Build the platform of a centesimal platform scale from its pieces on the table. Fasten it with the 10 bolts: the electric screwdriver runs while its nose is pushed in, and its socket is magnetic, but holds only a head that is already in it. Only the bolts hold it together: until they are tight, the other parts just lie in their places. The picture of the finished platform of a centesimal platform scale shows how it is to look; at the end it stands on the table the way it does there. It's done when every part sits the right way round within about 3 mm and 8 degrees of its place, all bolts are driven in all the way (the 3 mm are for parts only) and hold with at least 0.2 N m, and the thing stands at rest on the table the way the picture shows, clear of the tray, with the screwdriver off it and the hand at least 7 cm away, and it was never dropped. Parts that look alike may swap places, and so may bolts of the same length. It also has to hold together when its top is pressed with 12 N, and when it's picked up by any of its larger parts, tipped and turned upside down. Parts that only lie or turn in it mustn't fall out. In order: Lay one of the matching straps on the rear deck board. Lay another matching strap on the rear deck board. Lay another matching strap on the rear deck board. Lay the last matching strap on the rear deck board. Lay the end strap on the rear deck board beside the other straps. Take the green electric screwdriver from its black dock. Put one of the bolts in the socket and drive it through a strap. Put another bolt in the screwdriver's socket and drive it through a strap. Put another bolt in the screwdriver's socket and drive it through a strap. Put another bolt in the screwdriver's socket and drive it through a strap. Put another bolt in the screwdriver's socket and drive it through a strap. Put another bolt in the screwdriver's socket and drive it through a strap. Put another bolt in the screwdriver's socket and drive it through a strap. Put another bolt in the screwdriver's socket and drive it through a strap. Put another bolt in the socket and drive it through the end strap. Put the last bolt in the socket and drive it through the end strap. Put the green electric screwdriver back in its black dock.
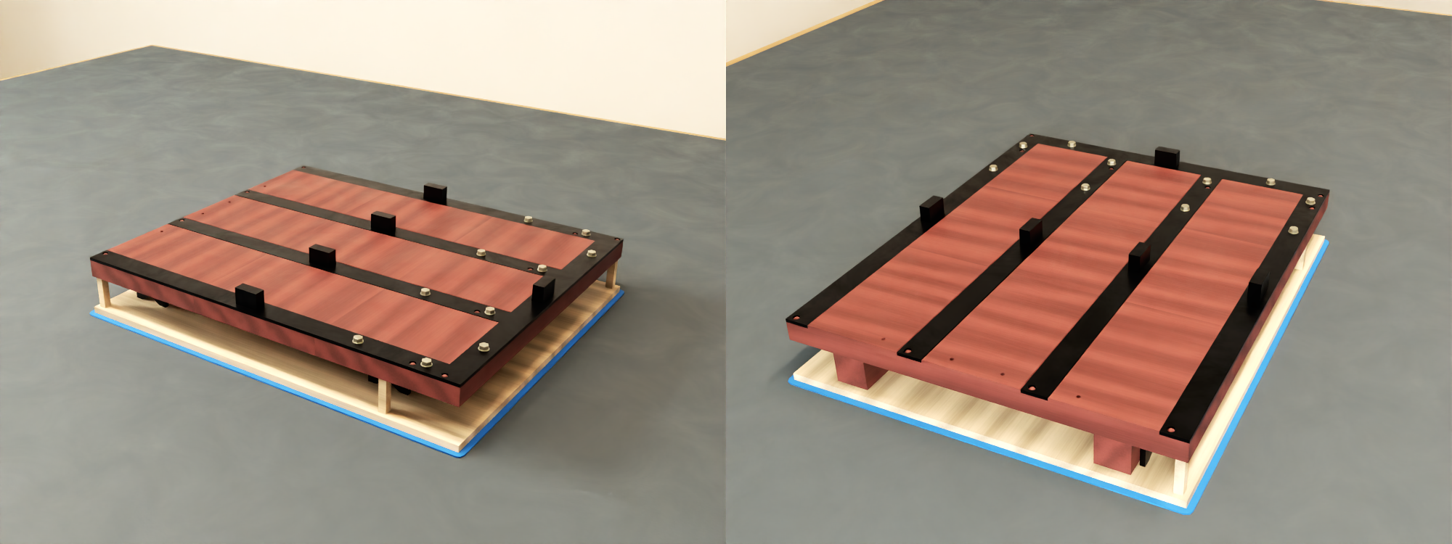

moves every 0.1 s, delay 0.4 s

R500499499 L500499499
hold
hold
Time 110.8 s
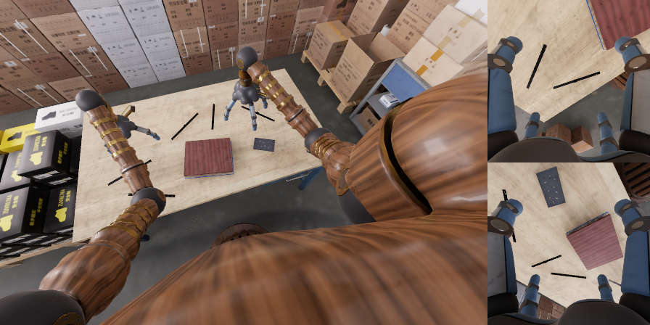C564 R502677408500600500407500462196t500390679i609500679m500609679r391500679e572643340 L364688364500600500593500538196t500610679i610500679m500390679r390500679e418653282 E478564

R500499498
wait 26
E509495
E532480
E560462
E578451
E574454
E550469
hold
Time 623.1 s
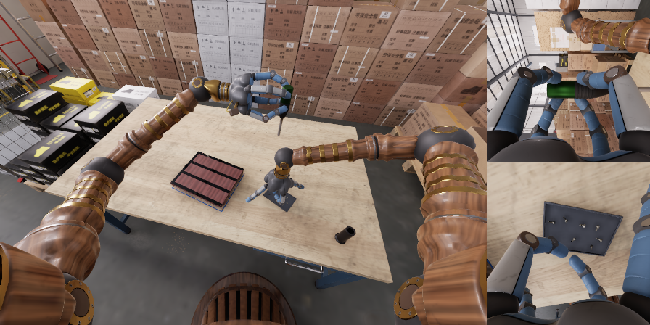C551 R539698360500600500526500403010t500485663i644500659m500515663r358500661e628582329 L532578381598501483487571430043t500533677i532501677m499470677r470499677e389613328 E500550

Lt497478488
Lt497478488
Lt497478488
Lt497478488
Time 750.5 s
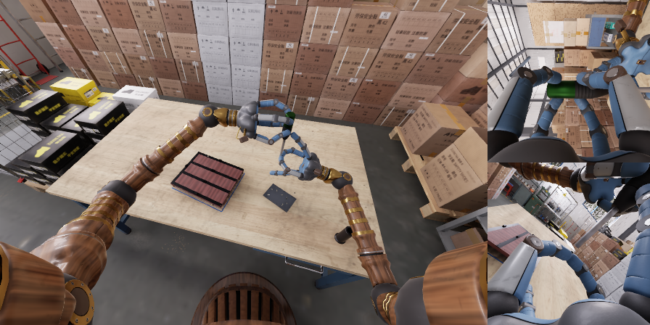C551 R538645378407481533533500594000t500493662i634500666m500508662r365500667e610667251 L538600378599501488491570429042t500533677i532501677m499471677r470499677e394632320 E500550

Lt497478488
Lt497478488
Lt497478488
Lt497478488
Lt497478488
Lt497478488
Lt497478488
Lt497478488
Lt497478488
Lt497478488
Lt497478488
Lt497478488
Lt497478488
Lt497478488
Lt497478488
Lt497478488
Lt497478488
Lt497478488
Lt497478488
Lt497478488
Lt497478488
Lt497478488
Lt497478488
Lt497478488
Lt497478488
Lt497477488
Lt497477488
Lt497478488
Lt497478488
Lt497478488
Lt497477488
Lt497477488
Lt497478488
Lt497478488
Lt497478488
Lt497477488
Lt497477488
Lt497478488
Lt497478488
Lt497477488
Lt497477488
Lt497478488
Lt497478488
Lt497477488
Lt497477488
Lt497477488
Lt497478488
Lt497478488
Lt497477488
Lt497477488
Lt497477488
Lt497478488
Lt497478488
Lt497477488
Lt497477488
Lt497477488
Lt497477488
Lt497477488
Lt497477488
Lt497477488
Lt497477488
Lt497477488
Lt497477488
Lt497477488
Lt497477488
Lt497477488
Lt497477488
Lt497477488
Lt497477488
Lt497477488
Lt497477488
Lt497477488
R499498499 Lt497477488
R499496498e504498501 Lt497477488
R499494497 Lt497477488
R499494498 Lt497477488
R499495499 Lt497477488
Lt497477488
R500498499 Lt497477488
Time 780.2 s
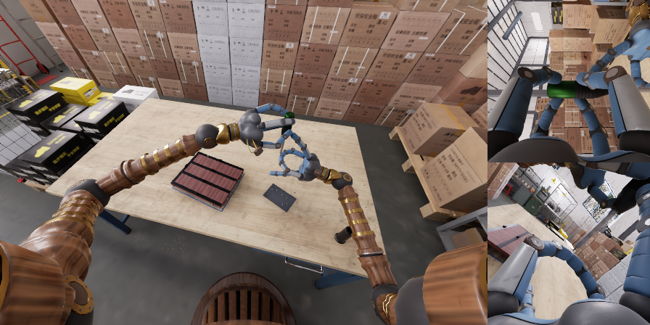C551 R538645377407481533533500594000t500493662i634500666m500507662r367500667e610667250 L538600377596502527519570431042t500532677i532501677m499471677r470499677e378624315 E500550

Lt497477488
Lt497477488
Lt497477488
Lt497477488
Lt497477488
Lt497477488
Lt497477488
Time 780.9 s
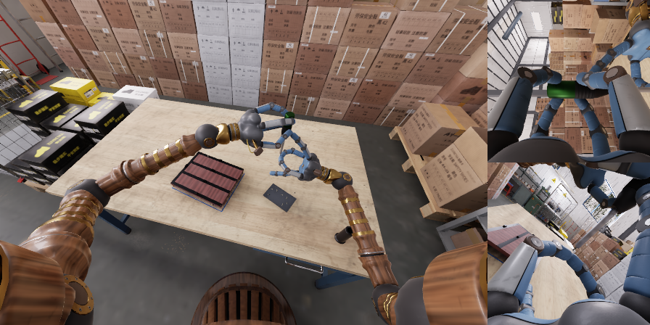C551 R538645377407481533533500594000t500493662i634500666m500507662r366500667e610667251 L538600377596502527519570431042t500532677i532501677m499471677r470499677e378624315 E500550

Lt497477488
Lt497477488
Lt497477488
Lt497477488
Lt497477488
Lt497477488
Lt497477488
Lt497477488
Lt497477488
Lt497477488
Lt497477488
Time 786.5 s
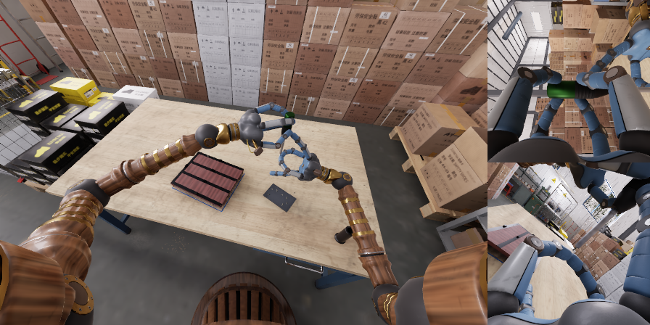C551 R538645377407481533533500594000t500493662i634500666m500507662r366500667e610667251 L538600377596502527519570431042t500532677i532501677m499471677r470499677e378624315 E500550

Lt497477488
Lt497477488
Lt497477488
Lt497477488
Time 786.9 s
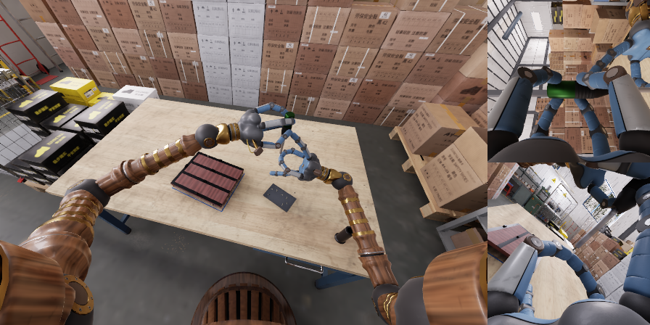C551 R538645377407481533533500594000t500493662i634500666m500507662r366500667e610667251 L538600377596502527519570431042t500532677i532501677m499471677r470499677e378624315 E500550

Lt497477488
Lt497477488
Lt497477488
Lt497477488
Lt497477488
Lt497477488
Lt497477488
Lt497477488
Lt497477488
Lt497477488
Lt497477488
Lt497477488
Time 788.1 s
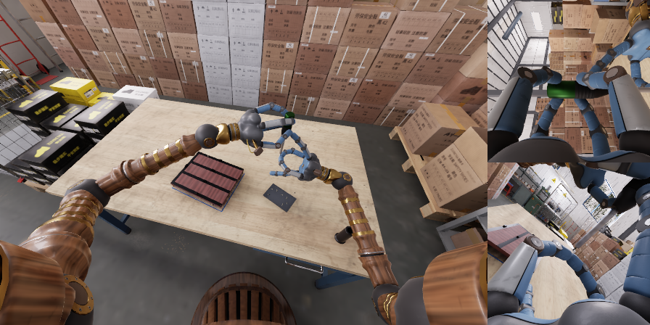C551 R538645377407481533533500594000t500493662i634500666m500507662r366500667e610667251 L538600377596502527519570431042t500532677i532501677m499471677r470499677e378624315 E500550

Lt497477488
Lt497477488
Lt497477488
Lt497477488
Lt497477488
Lt497477488
Lt497477488
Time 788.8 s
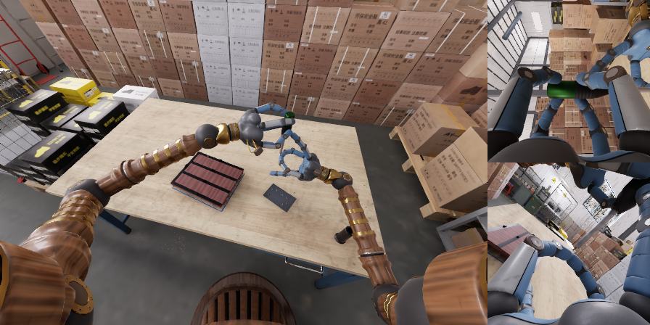C551 R538645377407481533533500594000t500493662i634500666m500507662r366500667e610667251 L538600377596502527519570431042t500532677i532501677m499471677r470499677e378624315 E500550

Lt497477488
Lt497477488
Lt497477488
Lt497477488
Lt497477488
Lt497477488
Lt497477488
Lt497477488
Lt497477488
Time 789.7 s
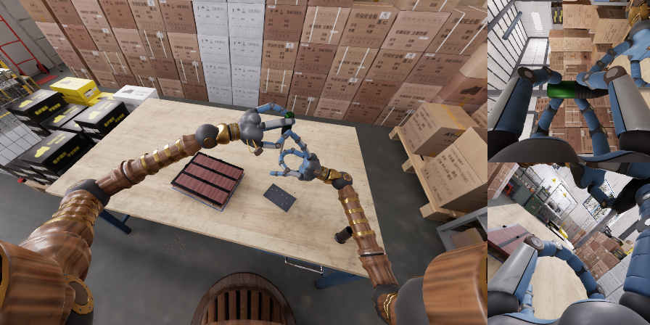C551 R538645377407481533533500594000t500493662i634500666m500507662r366500667e610667251 L538600377596502527519570431042t500532677i532501677m499471677r470499677e378624315 E500550

Lt497477488
Lt497477488
Lt497477488
Lt497477488
Lt497477488
Lt497477488
Lt497477488
Lt497477488
Lt497477488
Lt497477488
Lt497477488
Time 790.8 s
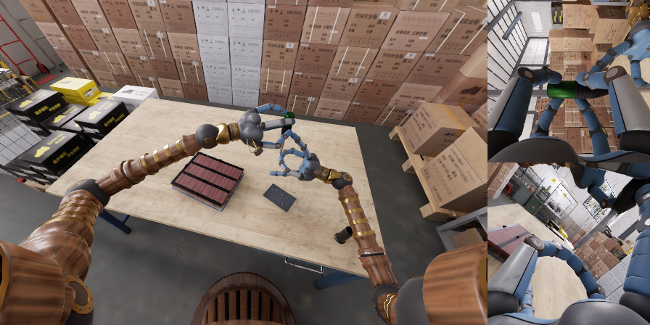C551 R538645377407481533533500594000t500493662i634500666m500507662r366500667e610667251 L538600377596502527519570431042t500532677i532501677m499471677r470499677e378624315 E500550

Lt497477488
Lt497477488
Lt497477488
Lt497477488
Lt497477488
Lt497477488
Lt497477488
Lt497477488
Lt497477488
Lt497477488
R504500497t500504497i501500500m500494496r499500500 L495498500t497477488
R513502493500500499500t500509492i498500502m500487489r502500501 L486498504t497477488
R521508491500501494500t500510492i495500504m500486488r507500504 L476500509500499500500t497477488e484493492
R525517491502501483500t500513488i492500505m500480482r508500505 L466505514t497477488e489514479
R524523492503500474500t500511491i492500505m500484486r508500505 L462511516t497477488
R520524495503499470500t500513489i492500505m500480482r508500504e549466504 L461516517t497477488
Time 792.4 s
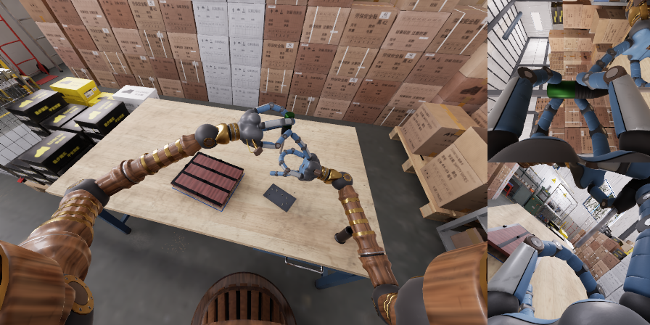C551 R539645377407481533533500594000t500494662i634500666m500507661r366500667e610667250 L537600378596502527519570431042t500532677i532501677m499471677r470499677e378623315 E500550

R515524497503497468500t500511490i496500503m500482484r504500502 L461518518500499500500t497477488
R513524497503496467500t500504495i507500496m500490492r492500496 L461518519t497477488
R512525497503495467500t500496500i516500490m500502499r485500491 L461517521500499500500t497477488e505521481
R512525496502493468500t500491502i516500489m500508502r481500487 L461517521t497477488
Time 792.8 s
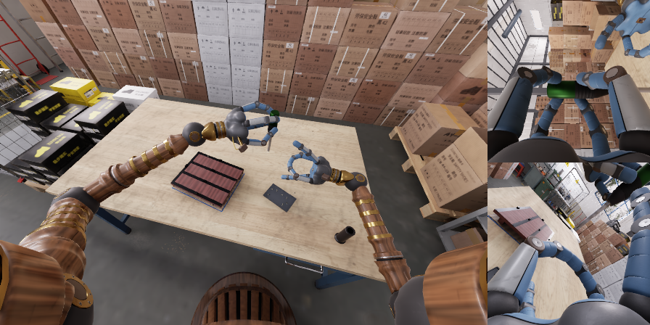C551 R549653374406502534534490594000t500495661i627500671m500506661r373500671e621661246 L524603384596502528519570431042t500532677i532501677m499471677r470499677e372626307 E500550

R513525496501492468500t500493502i513500490m500507503r485500488e534456530 L461517520500499500500t497477488e504513488
R513526496500491468500t500494502i509500492m500507503r490500492 L460518520t497477488
R513525497499490469500m500504501 L459518519t497477488e502507493
R513525498498489469500t500498500m500503500 L459518519500499500500t497477488
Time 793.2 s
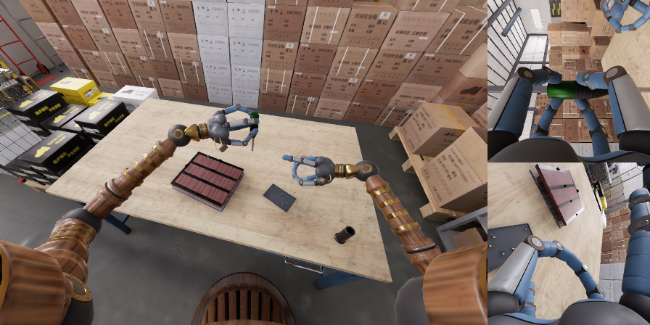C551 R556666373416544530518471594000t500494661i631500669m500506660r370500669e641644251 L506611393596502530520570431042t500532677i532501677m499471677r470499677e373638296 E500550

R512525498497488470500t500498500m500503500 L459517520t497477488e501501498
R509527498495487471500m500502500 L460517519500499500500t497477488
R507526498494488473500e490469559 L461517519t497477488e500498503
R504523498495489476500 L462517519500499500500t497478488
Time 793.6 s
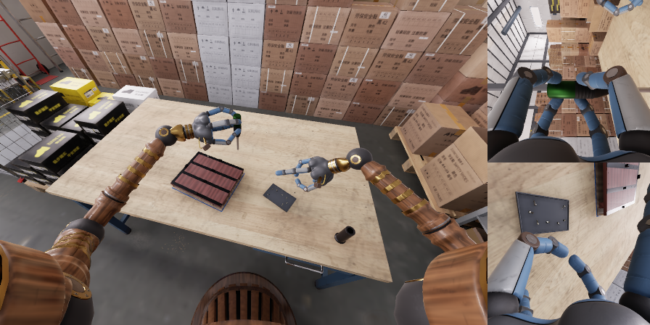C551 R563679371442579520490468594009t500485663i645500659m500514663r354500658e653626265 L489619402595501530521570431042t500532677i532501677m499471677r470499677e374643290 E500550

R501517498495491481500 L461516519t497478488
R500512498496494487500 L460517519500499500500t497477488e499493510
R499508498497497492500 L460517519t497477488
L461518518500499501500t497477488
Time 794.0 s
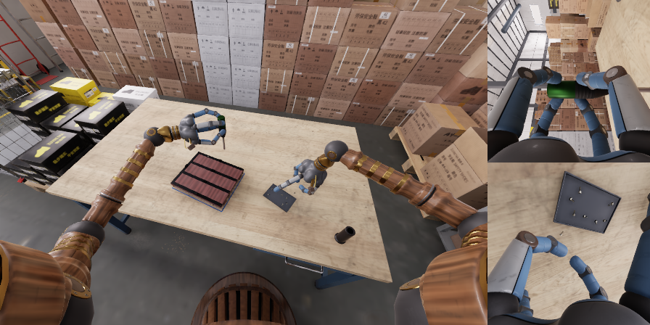C551 R569692371478597507461485591014t500484663i646500657m500516663r354500657e653611287 L471627411595501531522570432042t500532677i532501677m499471677r470499677e375644289 E500550

R500500499500499499500 L462519518500498501500t497478488e501489516
L463520518t497478488
R500499499 L469521515t497478488
L479524511500499500500t497477488
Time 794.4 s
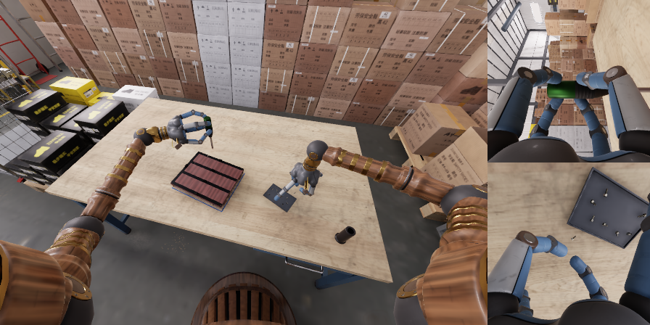C551 R571698370499600500450499587014t500483663i646500657m500517663r354500657e647606301 L453635419595501532523570432042t500532677i532501677m499471677r470499677e375641292 E500550

L489523506t497477488
L497518502t497478488e506497508
L500511499t497478488
Lt497478488
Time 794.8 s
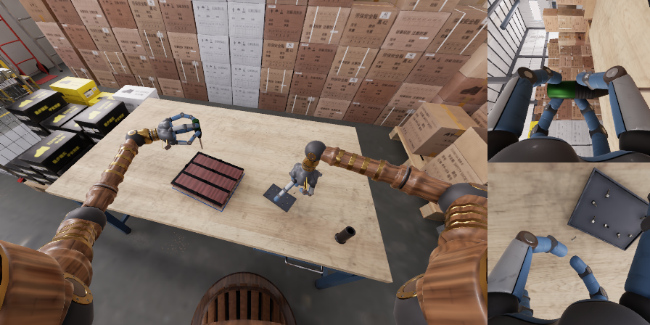C551 R571698370500600500450500586014t500483663i646500657m500517663r354500657e647606301 L437645427594501534523570432042t500532677i532501677m499471677r470499677e376637299 E500550

Lt497478488
Lt497478488
Lt497478488
Lt497478488
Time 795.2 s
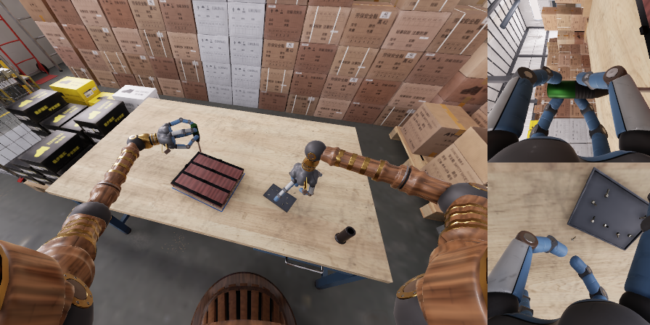C551 R571698370500600500450500586014t500483663i646500657m500517663r354500657e647606301 L434654429594501534524570432042t500532677i532501677m499471677r470499677e378637302 E500550

Lt497478488
Lt497478488
Lt497478488
Lt497478488
Lt497478488
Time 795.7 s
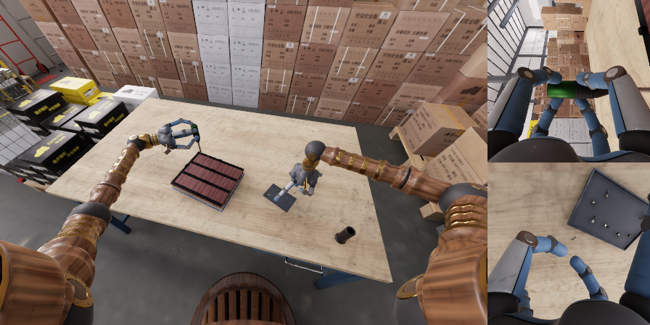C551 R571699370500600500450500586014t500483663i646500657m500517663r354500657e647606301 L434654429594501534524570432042t500532677i532501677m499471677r470499677e378637302 E500550

Lt497478488
Lt497478488
Lt497478488
Lt497478488
Lt497478488
Lt497478488
Lt497478488
Lt497478488
Lt497478488
Lt497478488
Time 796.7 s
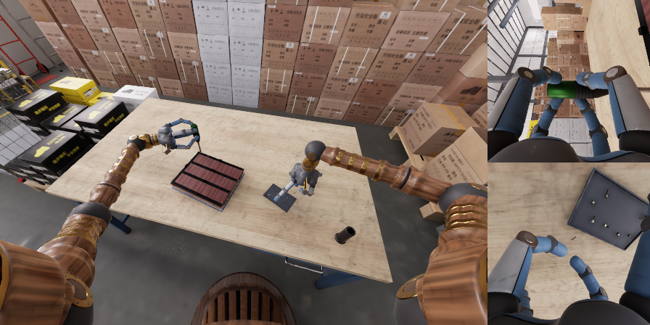C551 R571698370500600500450500586014t500483663i646500657m500517663r354500657e647606301 L434654429594501534524570432042t500532677i532501677m499471677r470499677e378637302 E500550

Lt497478488
Lt497478488
Lt497478488
Lt497478488
Lt497478488
Lt497478488
Lt497478488
Lt497478488
Lt497478488
Lt497478488
Lt497478488
Lt497478488
Lt497478488
Lt497478488
Lt497478488
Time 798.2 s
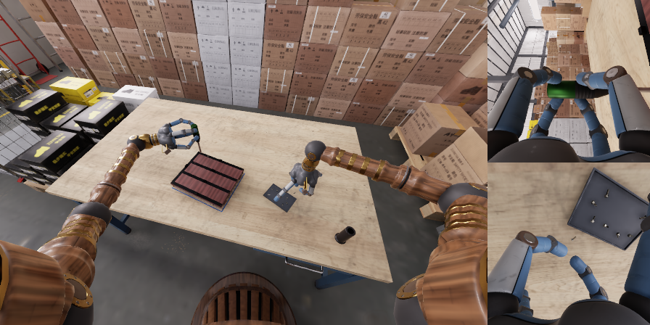C551 R571699370500600500450500586014t500483663i646500657m500517663r354500657e647606301 L434654429594501534524570432042t500532677i532501677m499471677r470499677e378637302 E500550

Lt497478488
Lt497478488
Lt497478488
Lt497478488
Lt497478488
Lt497478488
Lt497478488
Lt497478488
Lt497478488
Lt497478488
Lt497478488
Lt497478488
Lt497478488
Lt497478488
Lt497478488
Lt497478488
Lt497478488
Lt497478488
Lt497478488
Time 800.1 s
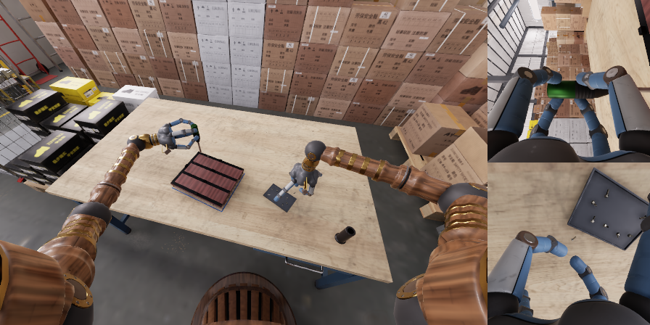C551 R571698370500600500450500586014t500483663i646500657m500517663r354500657e647606301 L434654429594501534524570432042t500532677i532501677m499471677r470499677e378637302 E500550

Lt497478488
Lt497478488
Lt497478488
Lt497478488
Lt497478488
Lt497478488
Lt497478488
Lt497478488
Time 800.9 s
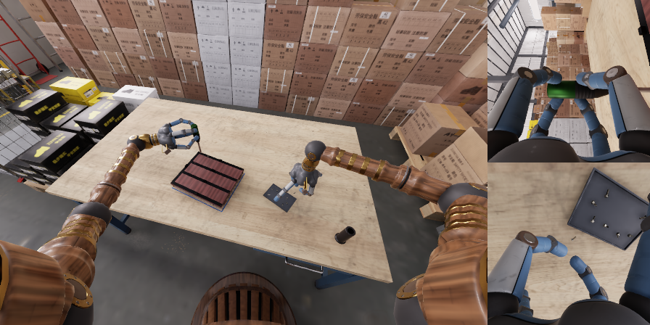C551 R571699370500600500450500586014t500483663i646500657m500517663r354500657e647606301 L434654429594501534524570432042t500532677i532501677m499471677r470499677e378637302 E500550

Lt497478488
Lt497478488
Lt497478488
Lt497478488
Lt497478488
Lt497478488
Lt497478488
Lt497478488
Lt497478488
Lt497478488
Lt497478488
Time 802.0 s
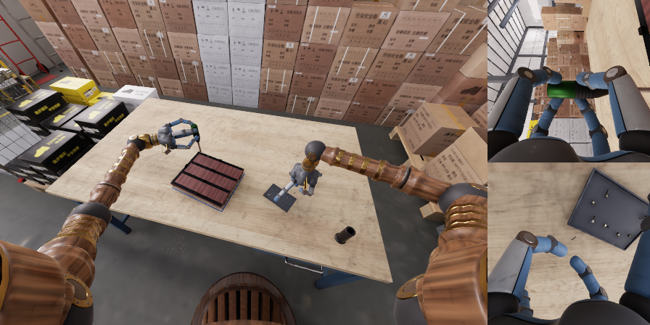C551 R571699370500600500450500586014t500483663i646500657m500517663r354500657e647606301 L434654429594501534524570432042t500532677i532501677m499471677r470499677e378637302 E500550

Lt497478488
Lt497478488
Lt497478488
Lt497478488
Lt497478488
Lt497478488
Lt497478488
Lt497478488
Lt497478488
